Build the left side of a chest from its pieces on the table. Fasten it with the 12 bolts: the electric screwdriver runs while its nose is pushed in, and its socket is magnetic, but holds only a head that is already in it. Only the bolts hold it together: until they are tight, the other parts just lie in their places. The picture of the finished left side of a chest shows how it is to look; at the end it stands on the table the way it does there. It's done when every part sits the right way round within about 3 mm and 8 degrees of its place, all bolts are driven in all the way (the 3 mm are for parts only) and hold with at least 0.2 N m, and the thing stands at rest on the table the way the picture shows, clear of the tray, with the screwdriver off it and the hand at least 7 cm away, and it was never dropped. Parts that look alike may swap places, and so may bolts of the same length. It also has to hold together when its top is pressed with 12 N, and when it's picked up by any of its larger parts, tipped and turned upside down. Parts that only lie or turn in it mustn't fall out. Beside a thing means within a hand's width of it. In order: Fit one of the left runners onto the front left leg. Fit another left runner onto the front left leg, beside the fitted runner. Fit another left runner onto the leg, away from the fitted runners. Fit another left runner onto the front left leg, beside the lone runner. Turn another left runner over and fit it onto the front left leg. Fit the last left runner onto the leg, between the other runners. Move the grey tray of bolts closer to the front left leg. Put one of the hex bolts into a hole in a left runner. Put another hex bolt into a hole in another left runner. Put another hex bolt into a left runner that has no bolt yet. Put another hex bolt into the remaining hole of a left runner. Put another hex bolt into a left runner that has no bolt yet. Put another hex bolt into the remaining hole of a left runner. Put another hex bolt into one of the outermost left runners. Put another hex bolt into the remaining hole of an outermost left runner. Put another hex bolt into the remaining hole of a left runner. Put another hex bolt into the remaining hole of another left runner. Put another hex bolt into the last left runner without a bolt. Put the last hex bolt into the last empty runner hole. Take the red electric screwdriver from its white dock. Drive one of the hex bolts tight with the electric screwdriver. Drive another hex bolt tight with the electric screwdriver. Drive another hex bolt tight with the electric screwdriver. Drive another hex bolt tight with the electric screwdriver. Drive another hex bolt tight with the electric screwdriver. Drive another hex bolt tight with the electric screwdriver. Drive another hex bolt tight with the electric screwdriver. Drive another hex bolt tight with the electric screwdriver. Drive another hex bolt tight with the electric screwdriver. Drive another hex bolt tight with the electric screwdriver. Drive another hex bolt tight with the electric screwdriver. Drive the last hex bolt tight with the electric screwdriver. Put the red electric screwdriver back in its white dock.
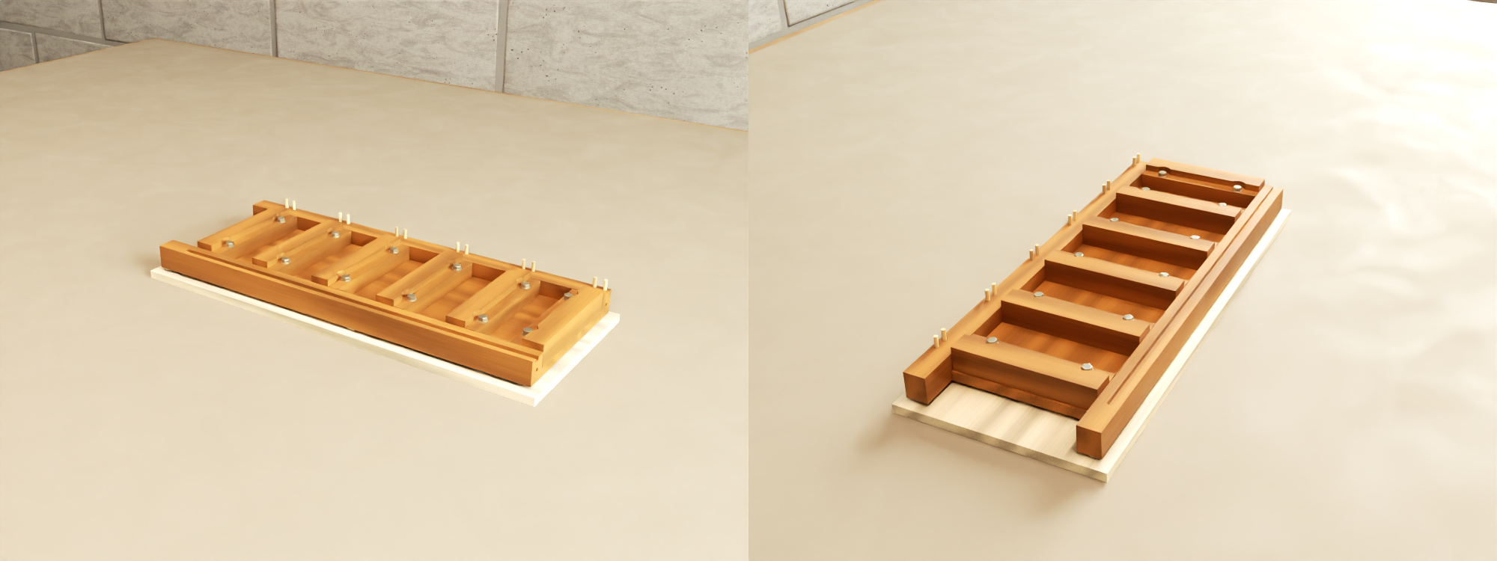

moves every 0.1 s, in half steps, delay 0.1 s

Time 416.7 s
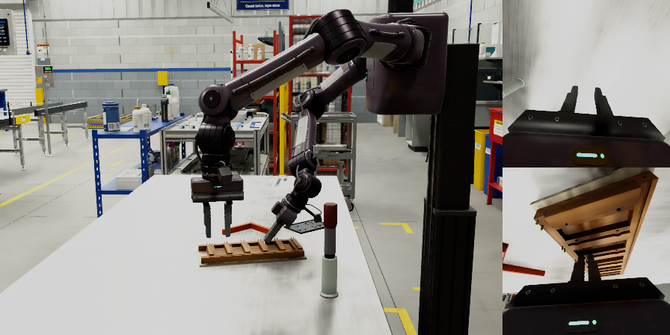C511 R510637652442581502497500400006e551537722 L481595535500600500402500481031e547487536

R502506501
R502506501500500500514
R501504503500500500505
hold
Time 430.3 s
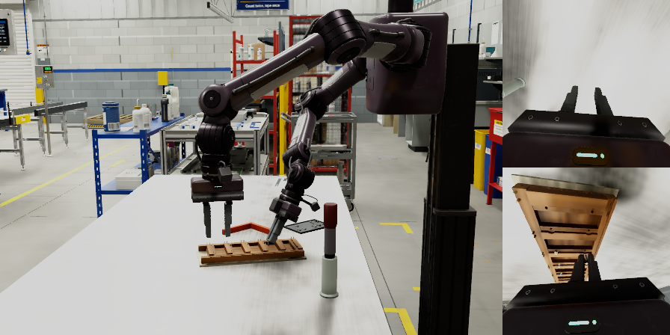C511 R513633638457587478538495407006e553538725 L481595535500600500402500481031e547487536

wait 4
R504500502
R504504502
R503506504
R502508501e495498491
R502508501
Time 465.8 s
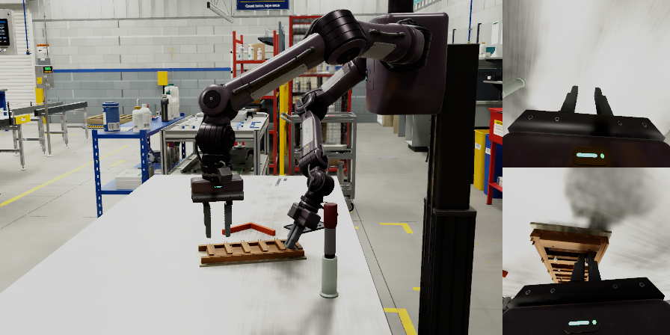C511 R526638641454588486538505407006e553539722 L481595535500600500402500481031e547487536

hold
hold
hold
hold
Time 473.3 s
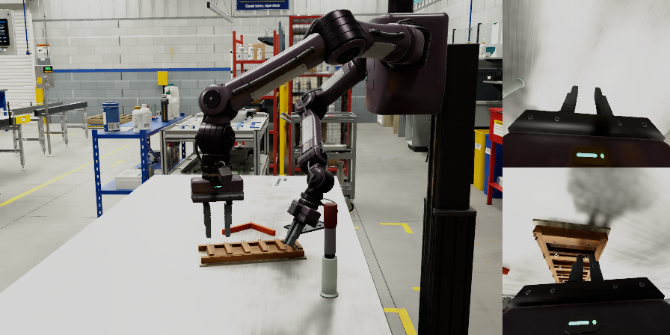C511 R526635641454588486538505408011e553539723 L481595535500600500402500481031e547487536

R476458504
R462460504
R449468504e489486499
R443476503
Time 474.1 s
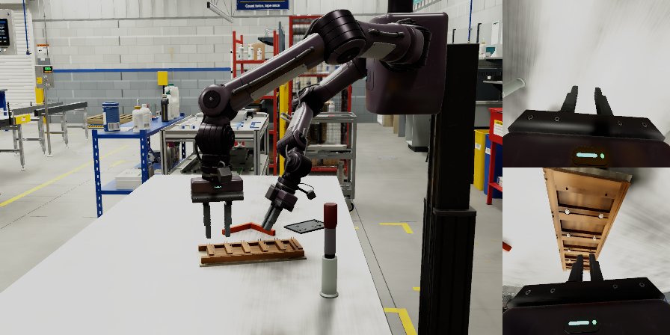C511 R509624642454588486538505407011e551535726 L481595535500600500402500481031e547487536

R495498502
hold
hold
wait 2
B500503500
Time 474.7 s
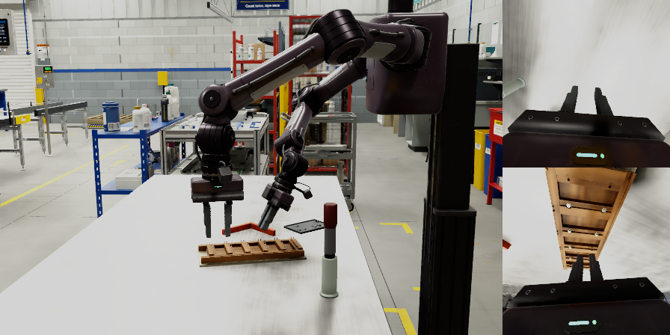C511 R506624642454588486538505408011e550534726 L481594535500600500402500481031e547487536

B500511500
B500520500
B500529500
B500538500
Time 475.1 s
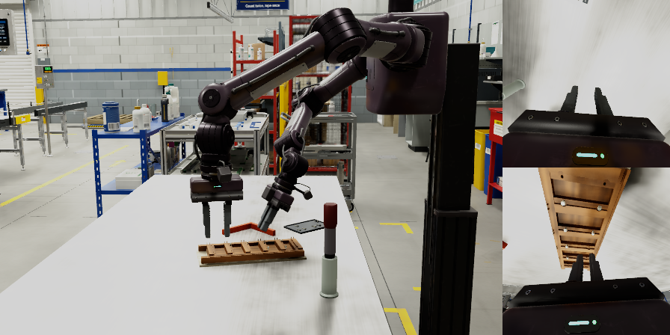C511 R506624639454588486538505407011e550534721 L481594532500600499402500481031e547487532

B500544500
B500548499
R502498501 B500551499
B500552500
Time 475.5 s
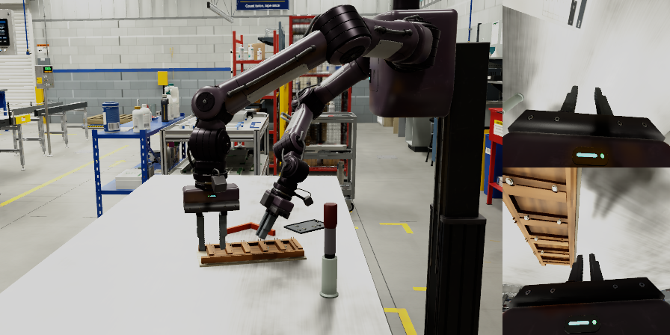C511 R504624619454588486538505407011e548534702 L479595512500600500402500481031e545487513

B500552500
B500549500
B500545499
B500539500
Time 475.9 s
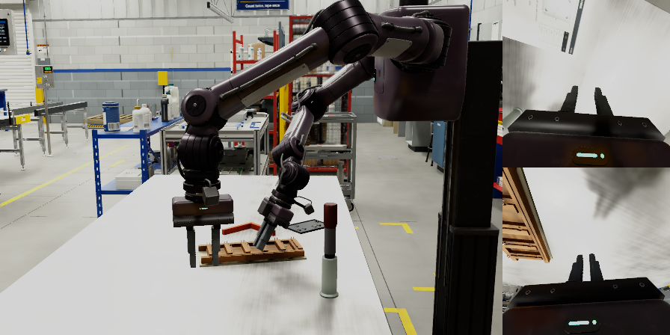C511 R503624598454588487537505407011e547534680 L477595492500600500402500482031e543487490

B500532500
B500523500
B500514499
hold
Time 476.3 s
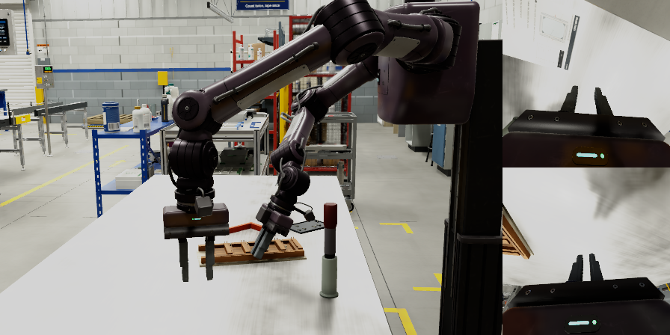C511 R501624582454588487537506407011e546534665 L476595475500600500402500482031e542487475

hold
hold
hold
hold
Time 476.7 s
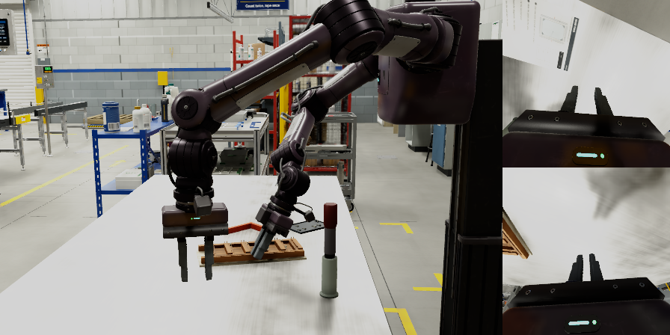C511 R501623581454588486537505407011e546534664 L476594474500600500402500482031e542487474

hold
hold
hold
hold
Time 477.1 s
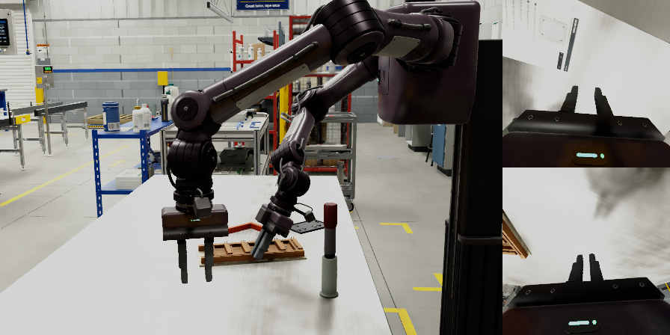C511 R501624580454588487537505407011e545534664 L476595474500600500402500482031e542487474

hold
hold
hold
hold
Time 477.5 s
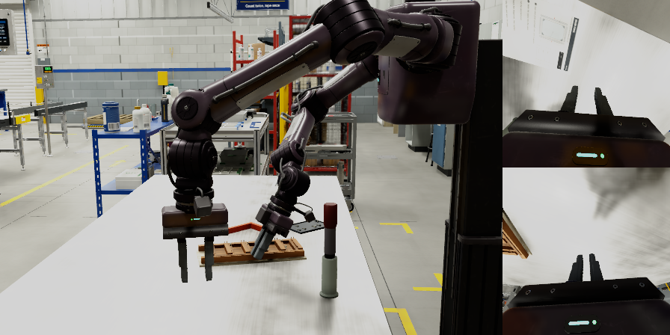C511 R501624581454588487537505407011e546534664 L476594474500600500402500482031e542487474

hold
hold
hold
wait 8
R506498510502498501500
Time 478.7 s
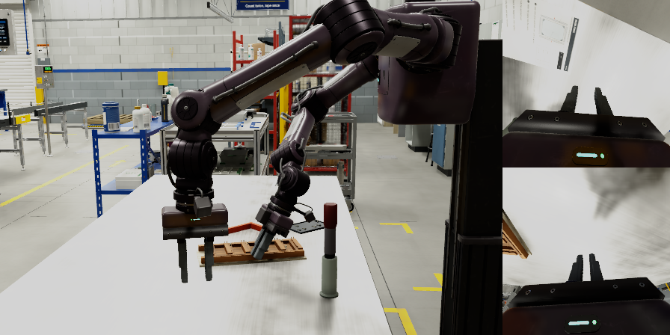C511 R501624580454588487537505407011e546534664 L476594474500600500402500482031e542487474

R510500520506494501500
R516500537515490501500
R523502553521486502500
R528502569527480500500e498482523
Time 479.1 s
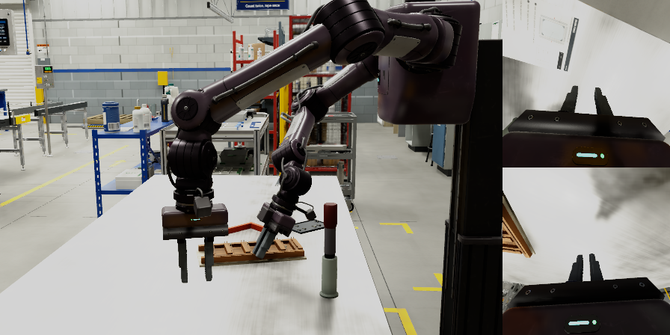C511 R503624585454588490541511410011e546533666 L476595474500600500402500482031e542487474

R531502582534474499500
R534502590538472499500
R536502595538472499500e499480524
R537504598539472497500
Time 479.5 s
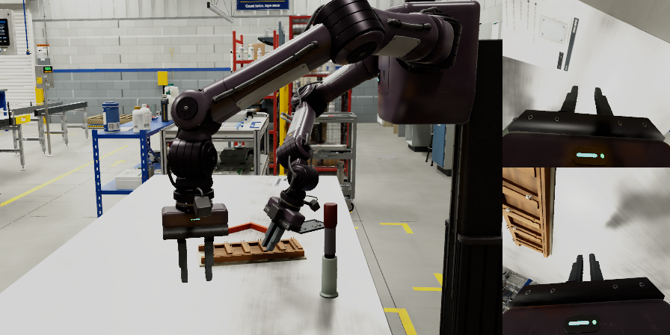C511 R509624599455590501555528421011e546530672 L476594474500600500402500482031e542487474

R538508601540472495500
R539510602539472492500e503482521
R539510602537472492500
R536510600538472490500
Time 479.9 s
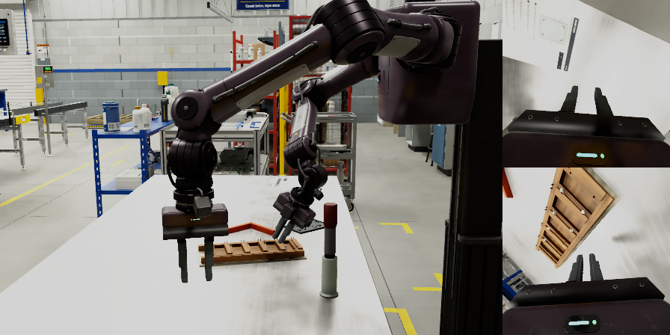C511 R519626624457588520573547451011e547525678 L476594474500600500402500482031e542487474

R536512600539474488500e502492510
R537510598539474488500
R538510601539474488500
R539510599538474485500
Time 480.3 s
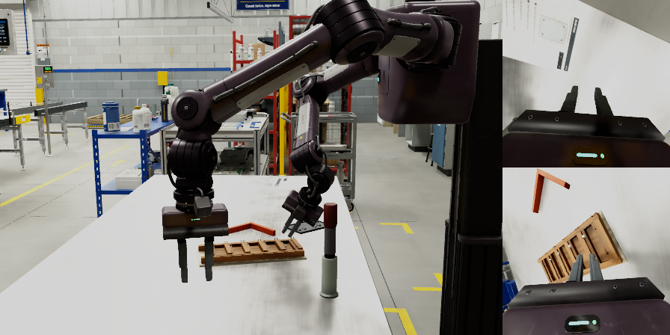C511 R527628646458583536585550482011e548522682 L476595474500600500402500482031e542487474

R539510597537476483500e516504517
R537510598537478483500e526510524
R539514599538478481500e526510524
R539516597536478480500e523508520
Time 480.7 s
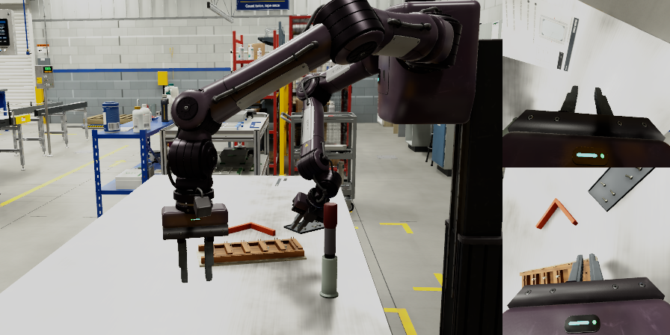C511 R535631667460576552591539513011e552523687 L476594474500600500402500482031e542487474

R539516597536478480500e523508518
R537514589535480479500
R537516580530484479500e509512500
R527514564526486484500e508512502
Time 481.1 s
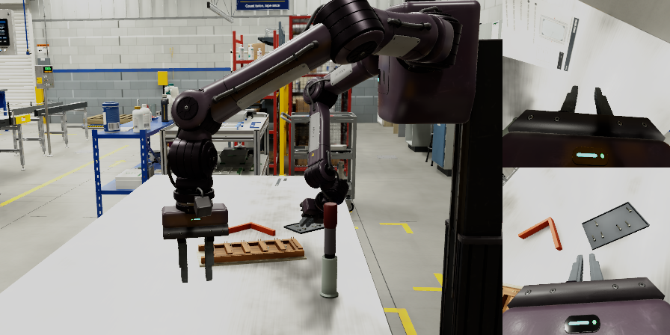C511 R543634686462567564592520534011e557525690 L476594474500600500402500482031e541487474

R519512552520490487500
R513510533511494492500
R508508515506496496500e503504499
R504504506
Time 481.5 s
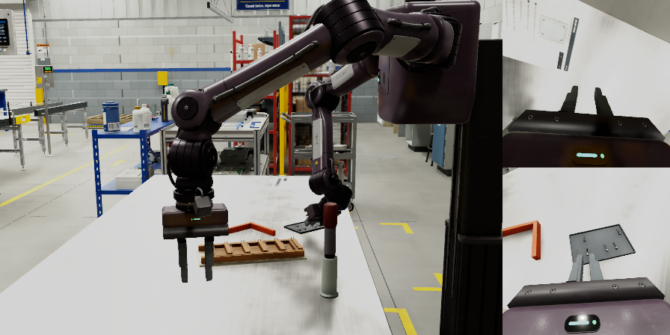C511 R548637700463560571589501545011e558527689 L476594474500600500402500482031e541487475

hold
hold
hold
hold
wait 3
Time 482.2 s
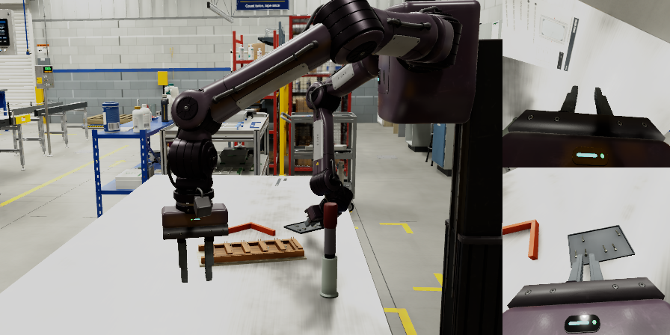C511 R548638701463559572589500546011e559528690 L476594474500600500402500482031e541487475

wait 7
R501500503
R498502508
R493506514500498500500
R489512523500494500500e482492491
R486516524
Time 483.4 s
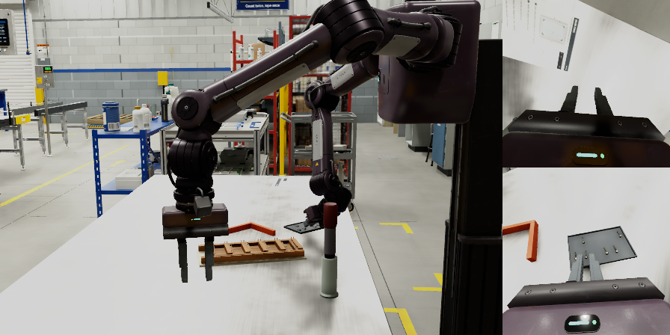C511 R547639703462559571588500547011e558527689 L476594474500600500402500482031e541487475

R490516515500498500500e495498497
R496512509500498500500
R502508505e504500502
R502506501
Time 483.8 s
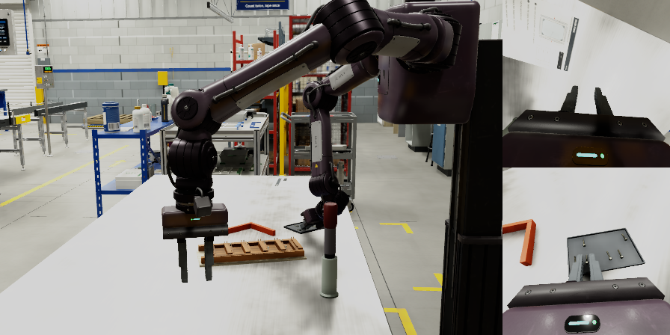C511 R545642706460559571587500549011e556527688 L476594474500600500402500482031e541487474

hold
hold
R502500501498500499489
hold
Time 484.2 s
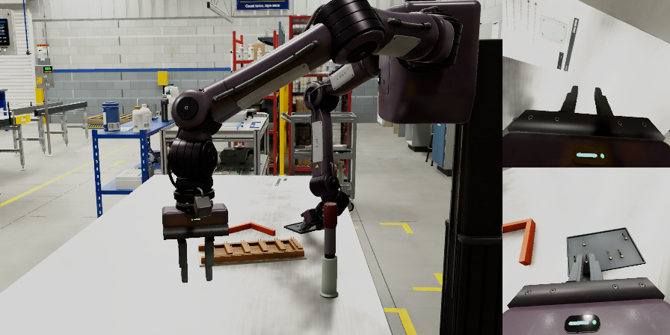C511 R545643706460558571587500549011e557527688 L476594474500600500402500482031e541487475

hold
hold
hold
hold
hold
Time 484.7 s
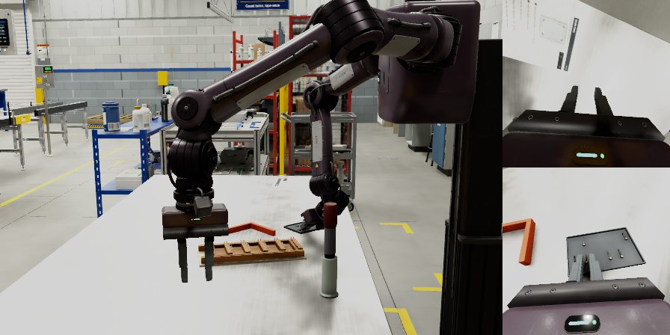C511 R545643706460559570587500549011e557527689 L476594474500600500402500482031e541487475

hold
hold
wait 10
R502496501e505498509
R500490500
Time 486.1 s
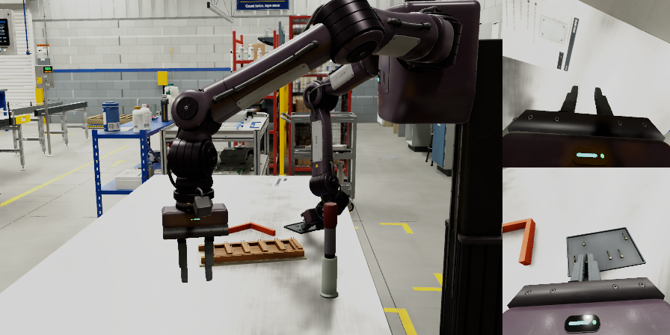C511 R545643706460559570587500549006e557527689 L476594474500600500402500482031e541487475

R500486500499500502500e506486516
R495482493495504506500
R485478486488508510500
R473478478481512515500
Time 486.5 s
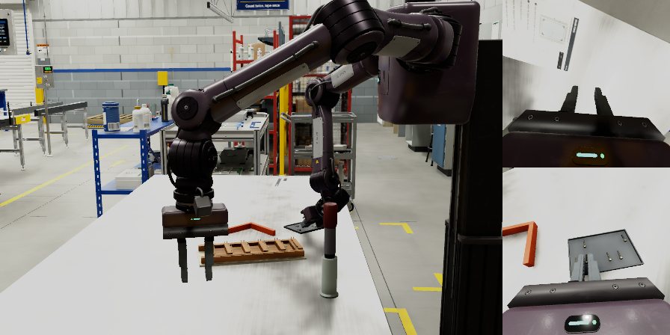C511 R544640706460559570588502548006e559524692 L476594474500600500402500482031e542487474

R462480468474518521500
R451482458467524526500e515472525
R443486452464528529500e533480534
R438486450460530532500e538490532
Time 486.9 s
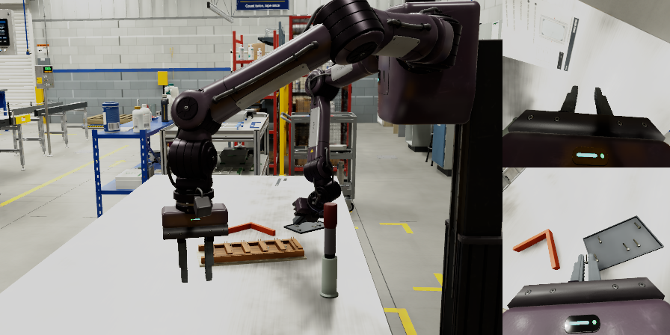C511 R535636698460566564591524533006e560518697 L476595474500600500402500482031e541487475

R436486449458530531500
R437486447457532528500
R438488445457534528500
R440490446458534526500
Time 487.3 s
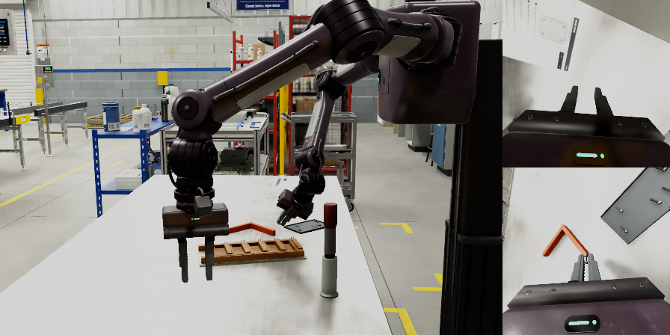C511 R521633687457574552586550499006e567516702 L476594474500600500402500482031e541487474

R437492447457534524500
R437492447456536521500
R439492448456536521500
R439492448457538519500
